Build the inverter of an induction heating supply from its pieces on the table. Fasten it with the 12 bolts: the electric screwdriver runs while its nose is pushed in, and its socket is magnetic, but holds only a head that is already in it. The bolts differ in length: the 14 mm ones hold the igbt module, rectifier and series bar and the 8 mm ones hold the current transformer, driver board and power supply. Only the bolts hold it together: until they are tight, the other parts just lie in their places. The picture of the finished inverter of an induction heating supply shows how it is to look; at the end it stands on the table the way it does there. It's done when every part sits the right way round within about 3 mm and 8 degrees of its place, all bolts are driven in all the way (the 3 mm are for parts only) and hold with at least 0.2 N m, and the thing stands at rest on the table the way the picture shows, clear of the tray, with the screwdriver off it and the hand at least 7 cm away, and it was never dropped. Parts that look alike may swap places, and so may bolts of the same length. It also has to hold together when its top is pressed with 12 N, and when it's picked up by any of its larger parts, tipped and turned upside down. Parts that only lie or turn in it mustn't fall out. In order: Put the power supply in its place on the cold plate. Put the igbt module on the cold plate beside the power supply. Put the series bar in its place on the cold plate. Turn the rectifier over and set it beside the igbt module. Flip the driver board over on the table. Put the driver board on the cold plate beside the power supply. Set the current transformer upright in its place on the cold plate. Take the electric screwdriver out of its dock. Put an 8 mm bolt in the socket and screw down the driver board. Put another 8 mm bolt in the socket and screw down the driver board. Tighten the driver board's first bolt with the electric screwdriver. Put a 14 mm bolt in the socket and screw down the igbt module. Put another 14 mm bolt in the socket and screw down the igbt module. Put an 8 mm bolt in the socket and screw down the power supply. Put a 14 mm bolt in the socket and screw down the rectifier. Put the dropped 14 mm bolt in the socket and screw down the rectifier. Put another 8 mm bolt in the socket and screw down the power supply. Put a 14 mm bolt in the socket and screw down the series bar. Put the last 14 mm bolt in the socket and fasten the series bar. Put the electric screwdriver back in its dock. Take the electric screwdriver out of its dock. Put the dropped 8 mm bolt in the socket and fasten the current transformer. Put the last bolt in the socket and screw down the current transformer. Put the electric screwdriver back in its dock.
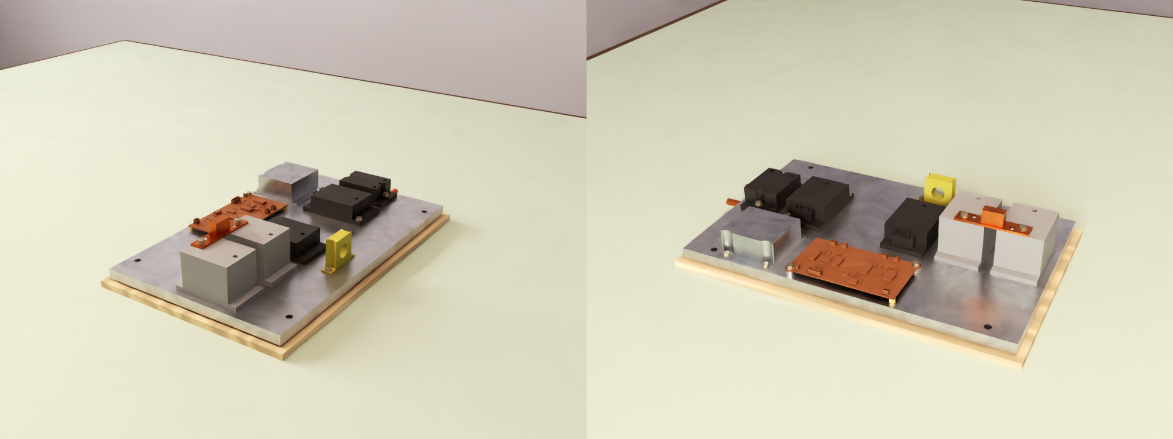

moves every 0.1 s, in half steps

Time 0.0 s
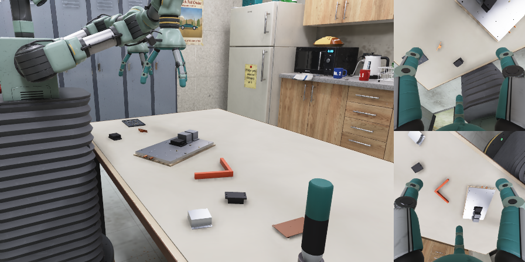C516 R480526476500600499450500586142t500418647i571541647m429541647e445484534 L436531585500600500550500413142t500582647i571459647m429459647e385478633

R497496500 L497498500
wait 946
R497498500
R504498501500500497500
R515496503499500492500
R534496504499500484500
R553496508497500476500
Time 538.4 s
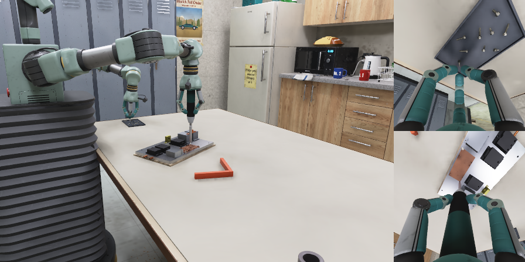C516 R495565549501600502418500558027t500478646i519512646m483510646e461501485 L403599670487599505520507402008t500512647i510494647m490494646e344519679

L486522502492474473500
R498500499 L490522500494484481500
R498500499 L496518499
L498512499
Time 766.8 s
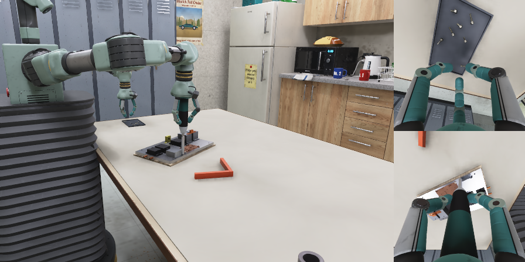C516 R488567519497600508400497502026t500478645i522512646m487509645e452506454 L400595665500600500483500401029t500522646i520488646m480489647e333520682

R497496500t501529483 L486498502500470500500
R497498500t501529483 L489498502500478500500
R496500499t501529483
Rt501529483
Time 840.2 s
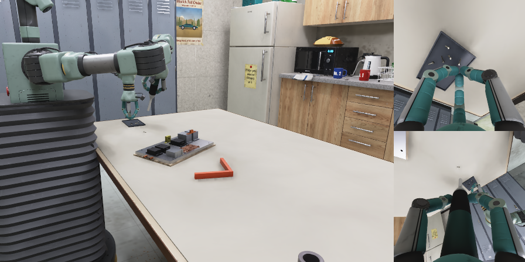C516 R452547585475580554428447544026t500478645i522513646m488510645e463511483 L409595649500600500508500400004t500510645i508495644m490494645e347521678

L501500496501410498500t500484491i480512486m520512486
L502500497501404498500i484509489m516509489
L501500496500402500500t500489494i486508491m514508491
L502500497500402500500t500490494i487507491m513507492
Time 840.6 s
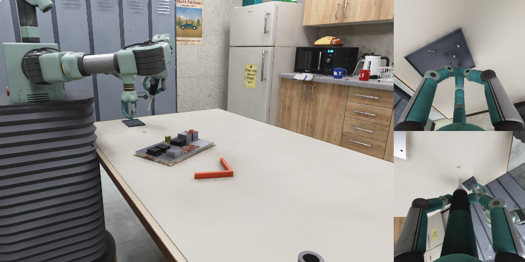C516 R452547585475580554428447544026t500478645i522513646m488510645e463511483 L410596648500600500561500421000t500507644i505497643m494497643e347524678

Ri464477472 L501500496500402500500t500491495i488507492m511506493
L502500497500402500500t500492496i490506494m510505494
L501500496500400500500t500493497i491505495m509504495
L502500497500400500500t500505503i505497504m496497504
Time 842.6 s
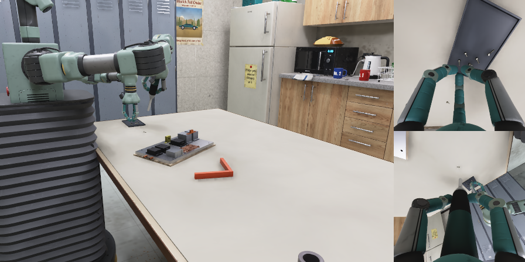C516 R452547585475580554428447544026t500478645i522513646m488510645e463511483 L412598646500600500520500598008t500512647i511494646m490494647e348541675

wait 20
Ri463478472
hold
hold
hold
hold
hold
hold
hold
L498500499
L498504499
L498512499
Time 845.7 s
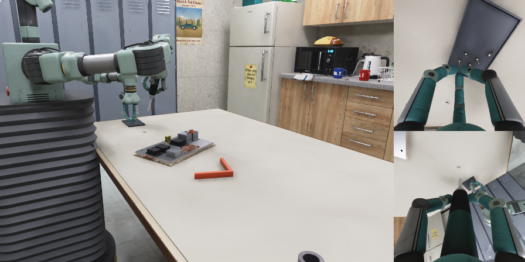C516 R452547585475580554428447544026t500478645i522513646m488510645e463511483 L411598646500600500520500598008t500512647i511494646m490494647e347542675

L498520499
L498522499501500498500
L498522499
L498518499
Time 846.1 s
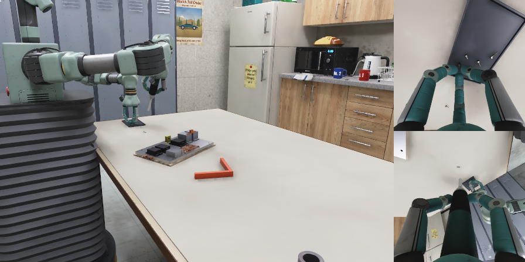C516 R452547585475580554428447544026t500478645i522513646m488510645e463511483 L412602646500600500520500598008t500512647i511494646m490494647e347544675

L498512499
Ri464477472
hold
Lm499500500
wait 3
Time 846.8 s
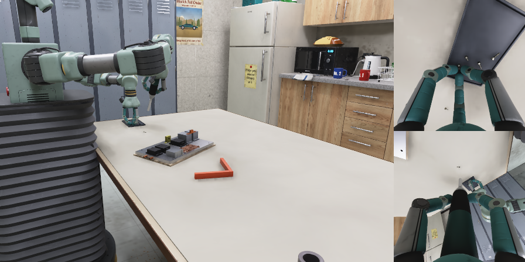C516 R452547585475580554428447544026t500478645i522513646m488510645e463511483 L412603646500600500520499598007t500512646i510494646m490494646e347545675

Lt500501500
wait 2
Lt500497500i498501500m502501500
Lt500496500i496502500m504502500
Lt500495500
Lt500495500i496502500m504502500
Li496502500m504502500
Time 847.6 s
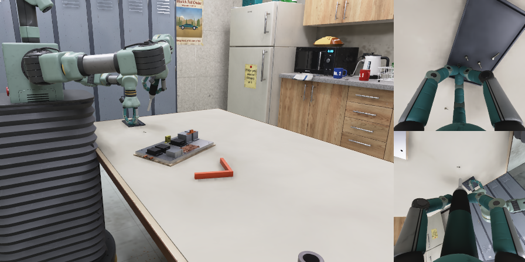C516 R452547585475580554428447544026t500478645i522513646m488510645e463511483 L412603646501600500520499598001t500508647i508496647m493496647e347545675

Lt500495497i493504496m507504496
Lt500482489i477513483m523513483
Lt500471479i466519468m534520468
Lt500470477i465519464m536521463
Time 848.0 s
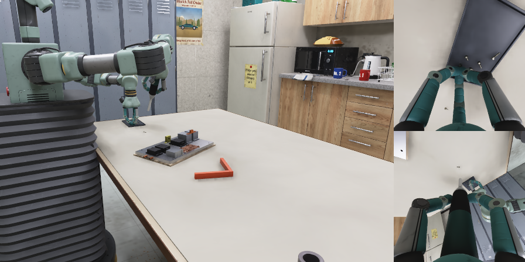C516 R452547585475580554428447544026t500478645i522513646m488510645e463511483 L412603646501600500520500598000t500505646i505499645m495496646e347545675

L496496499
L496490499
L496480499i466518465
L498470499
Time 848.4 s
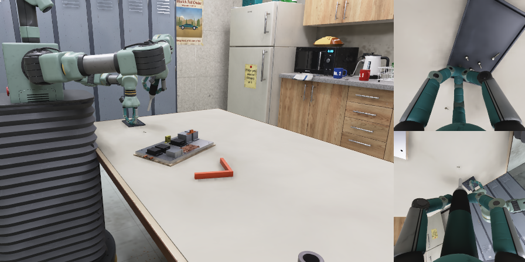C516 R452547585475580554428447544026t500478645i522513646m488510645e463511483 L411602646500600500520500598000t500504645i505499645m495495646e347544675

L498468499
L498472499
hold
hold
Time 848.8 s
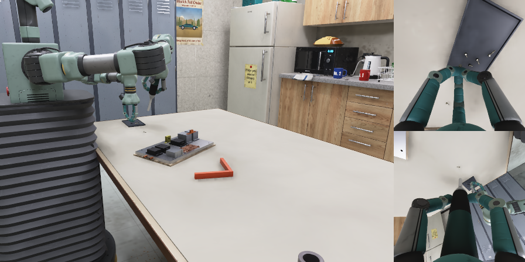C516 R452547585475580554428447544026t500478645i522513646m488510645e463511483 L411598646500600500520500598000t500504645i505499645m495495646e347542675

L498494499
hold
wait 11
Rm530480475
Ri463478472
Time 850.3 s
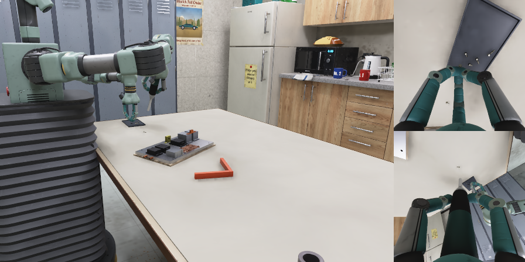C516 R452547585475580554428447544026t500478645i522513646m487509645e463511483 L411598646500600500520500598000t500504645i505499645m495495646e347542675

hold
hold
Ri464477472
Rm531481474
hold
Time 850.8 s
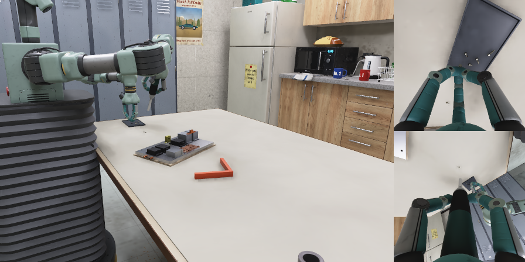C516 R452547585475580554428447544026t500478645i522513646m487509645e463511483 L411598646500600500520500598000t500504645i505499645m495495646e347542675

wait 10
L498494499
L498488499
R498496499501498498500 L498480496500506500500
L500474493498514499500
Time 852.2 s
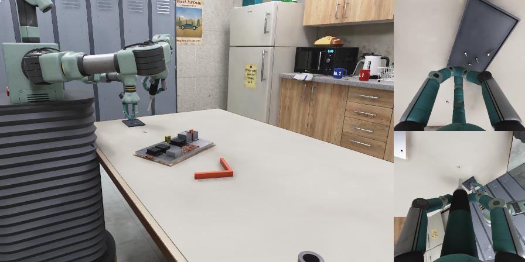C516 R452547585475580554428447544026t500478645i522513646m487509645e463511483 L412597646500600500520500598000t500504645i505499645m495495646e347541676

R497496498502496497500 L505470486497528498500
R497496498502494497500 L510468482495544497500
R497494498503492495500 L516468477493560493500
R498494499503490495500 L520474472492574490500
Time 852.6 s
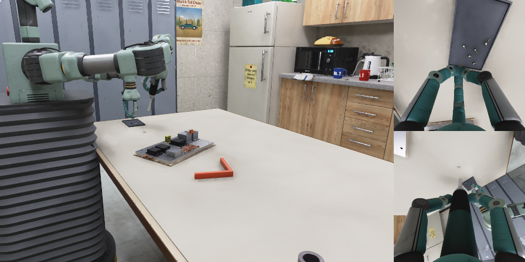C516 R452547585475580555425448542026t500478645i522513646m487509645e463511483 L413593644502600498540501592000t500504645i505499645m495495646e349538676

R498494499503488492500 L521480466490586486500e514494498
R497496498503488492500 L522484464490592486500
R496496499504486491500 L524486463491596484500
R496494499506486492500 L524486463494596481500
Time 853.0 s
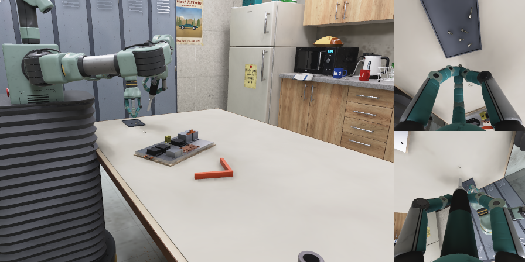C516 R452547585474580554421450536026t500478645i522513646m487509645e463512483 L417590639506599491578501563000t500504645i505499645m495495646e351536676

R497494498507484490500 L524486463493596478500
R497496498507482490500 L522488462494596477500
R497496498506480487500 L524488463496596475500
R498496499506480487500 L524488463497596473500
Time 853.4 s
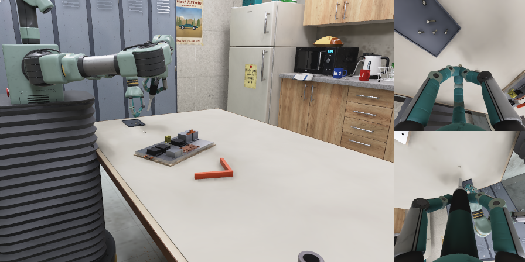C516 R452547585473579555415454526026t500478645i522513646m487509645e463512483 L421588633511598483599492515000t500504645i505499645m495495646e352535675

R498494499506478487500 L524488463498596472500
R498494499506478487500 L522488462499594470500
R497494498508478486500 L523488460500594468500
R496496499508480486500 L522488462500592466500
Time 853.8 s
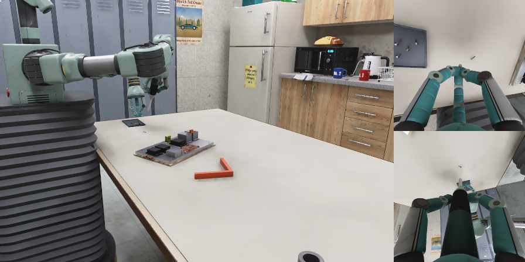C516 R452547585473579554410459514026t500478645i522513646m488509645e463512483 L425587627515596475590476464000t500504645i505499645m495495646e355534674

R496496499508480489500 L522488462501592464500
R496496499508482489500 L522488462502592462500
R497494498507482490500 L524488463504592459500
R497494498505484489500 L524488463505590457500
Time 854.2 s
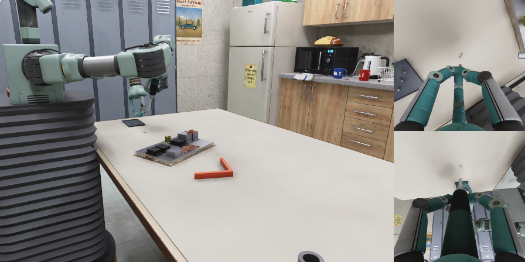C516 R451547585472579555406465502026t500478645i522513646m488510645e463513483 L429585620519593467555462426000t500504645i505499645m496495646e356534674

R498494499504486491500 L522488462505590457500
R498496499504488491500 L521488463507588456500
R497496500505488493500 L522488464508586454500
R498496499503490495500 L522488464509584452500
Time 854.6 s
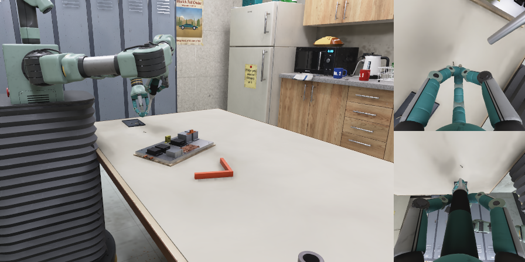C516 R451547585472579555405470495026t500478645i522513646m488510645e463513483 L434584614523589460504458409000t500504645i505499645m496495646e358534673

R498494499503492495500 L521488466509578455500
R496494499503492495500 L517490468509568460500
L514492476506554467500
R496496499502496497500 L508494481504538476500
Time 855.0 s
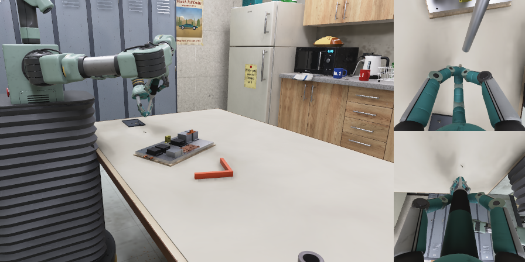C516 R451546585471578555405472490026t500478645i522513646m488510645e463513483 L437582609526585454460466415000t500504645i505499645m496495646e361535671

L505494489503526482500
hold
R497496498500498500500
hold
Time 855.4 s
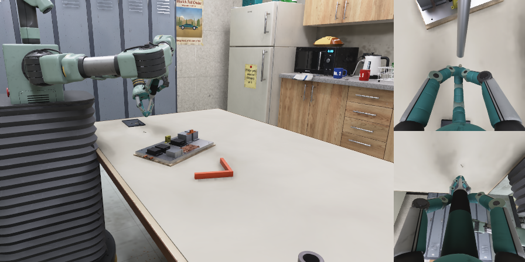C516 R451547585471578555404473489026t500478645i522513646m488510645e463513483 L438582608527584452448471419000t500504645i505499645m496495646e361535671

hold
hold
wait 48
L500494497
L500486493
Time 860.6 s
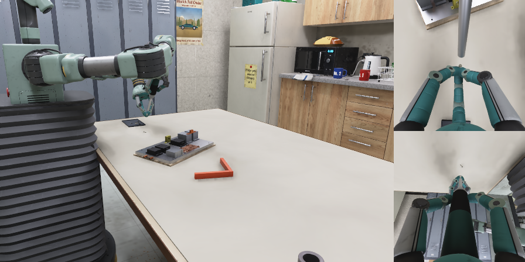C516 R451547585471578555405472488026t500478645i522513646m488510645e463513483 L438582608527584452448471419000t500504645i505499645m496495646e361535671

L504478488
L506472485
L506474485
L505476489
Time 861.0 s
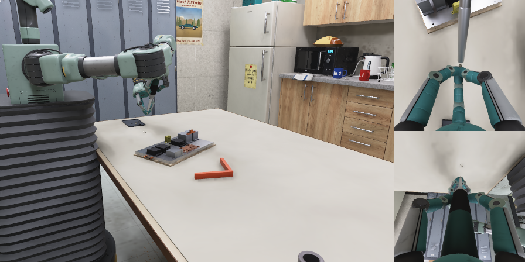C516 R451547585471578555405472488026t500478645i522513646m488510645e463513483 L439579606527584452448471419000t500504645i505499645m496495646e363533670

L503484492
L500488497
hold
hold
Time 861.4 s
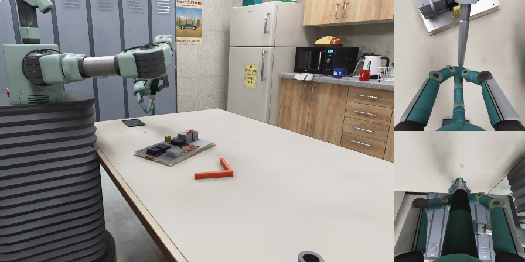C516 R451547585471578555405472488026t500478645i522513646m488510645e463513483 L440577605527584452448471419000t500504645i505499645m496495646e364532670

hold
L498496499
hold
hold
Ri464477471
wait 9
L497496498
hold
hold
L498494496
hold
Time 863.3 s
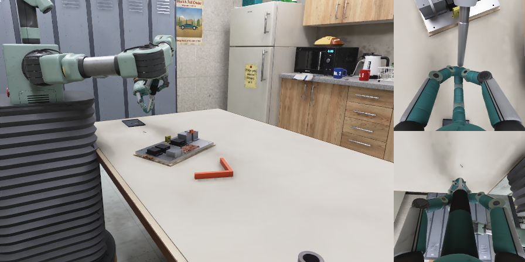C516 R451547585471578555405472488026t500478645i522513646m488510645e463513483 L440576605527584452448471419000t500504645i505499645m496495646e364532670

hold
L498496499
Rm530481475
L497496500
hold
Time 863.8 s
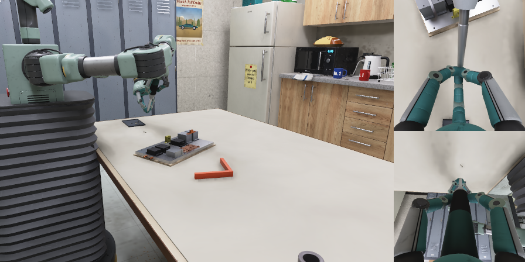C516 R451547585471578555405472488026t500478645i522513646m488510645e463513483 L440576605527584452448471419000t500504645i505499645m496495646e364532670

L496496499
L497496498
L498498496
hold
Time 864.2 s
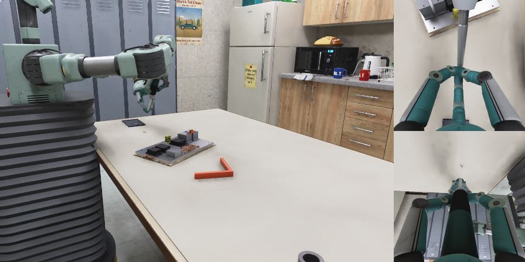C516 R451547585470578555405472488026t500478645i522513646m488510645e463513483 L440576605527584452449471419000t500504645i505499645m496495646e364532670

L500498497
L500498500
L499496502
hold
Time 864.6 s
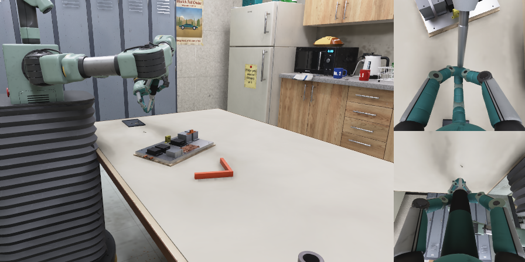C516 R451547585471578555405472488026t500478645i522513646m488510645e463513483 L440576605527584452448471419000t500504645i505499645m496495646e364532670

L496494502
L494496501
L494496498
R498496499 L495498497
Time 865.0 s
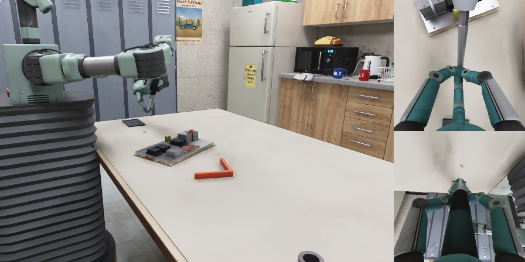C516 R451547585471578555405472488026t500478645i522513646m487510645e463513483 L440576605527584452448471419000t500504645i505499645m496495646e364532670

L498500496
L501500496
L500498497
L498496499
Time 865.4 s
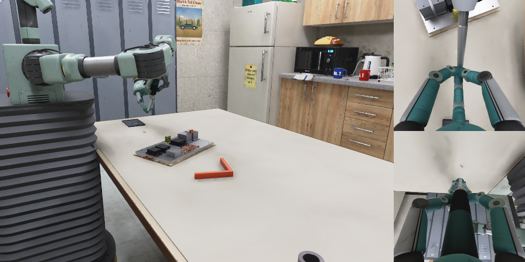C516 R451547585470578555405472488026t500478645i522513646m488510645e463513483 L440576604527584452449471419000t500504645i505499645m496495646e364532670

Ri463477471 L498494499
hold
hold
hold
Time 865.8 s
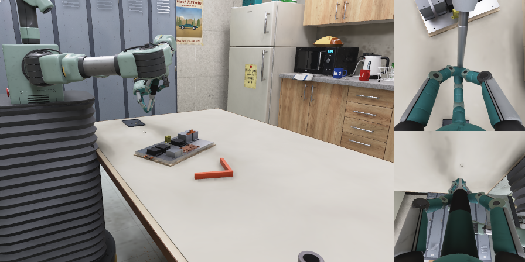C516 R451547585470578555405472488026t500478645i522513646m488510645e463513483 L440576604527584452449471419000t500504645i505499645m496495646e364532670

L496500502
L495504504
L493510507
L489516512
L485522521502500501500
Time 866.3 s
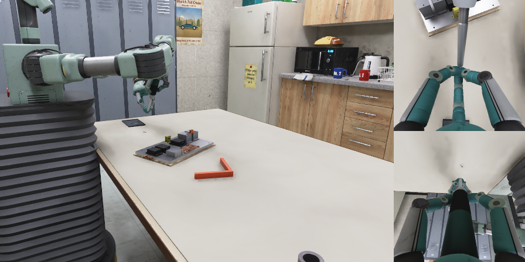C516 R451547585470578555405472488026t500478645i522513646m488510645e463513483 L440577605527584452448471420000t500504645i505499645m496495646e363532670

L478528531
L478528536
L478530536
L484520526
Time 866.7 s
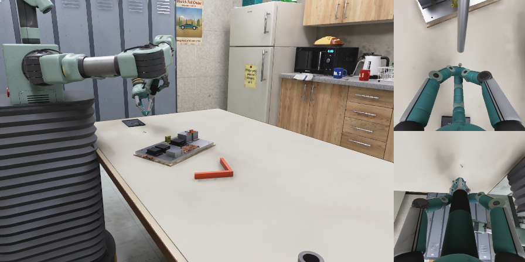C516 R451547585471578555405472488026t500478645i522513646m488510645e463513483 L437582610527584453449471419000t500504645i505499645m496495646e359535672

hold
L495502504
hold
hold
hold
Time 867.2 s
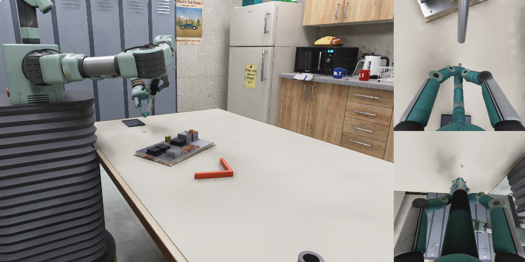C516 R451547585471578555405472488026t500478645i522513646m488510645e463513483 L436583612527584453448471419000t500504645i505499645m496495646e357535673

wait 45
L501494496
L502488490
L508482481
L513478475
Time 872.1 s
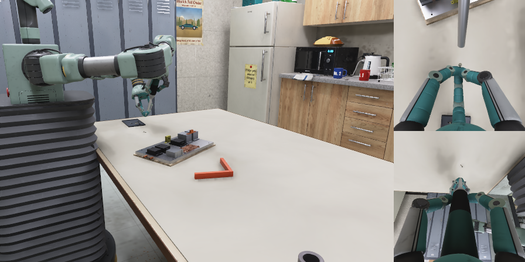C516 R451547585471578555405472488026t500478645i522513646m488510645e463513483 L436582611527584453448471419000t500504645i505499645m496495646e358535673

L514474473
L514474473
L511476478
L507480483
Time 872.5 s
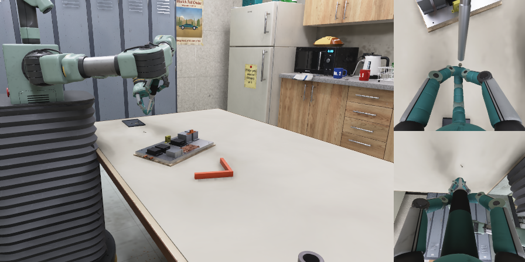C516 R451547585471578555405472488026t500478645i522513646m488510645e463513483 L439579607527584453448471419000t500504645i505499645m496495646e362533671

L504486488
L501488496
hold
hold
